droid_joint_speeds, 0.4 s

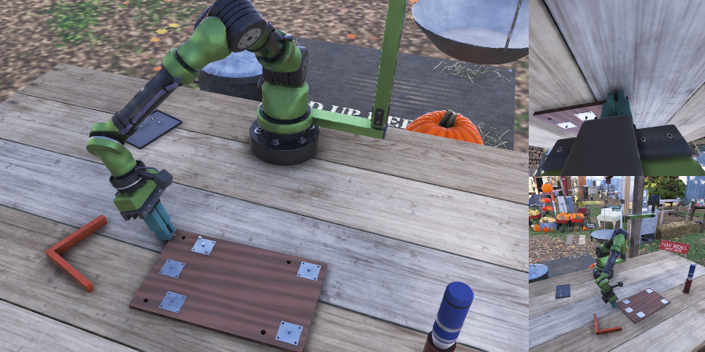R joints -4 48 -43 102 30 82 -2, 377 -117 776, -2 39 -92, -100 -6 0, 7. Camera 966 331 1502, -72 -29 -64, -36 93 -1

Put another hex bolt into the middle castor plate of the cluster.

[-0.19, -0.12, -0.14, 0.06, -0.04, -0.09, 0.21, 0.92]
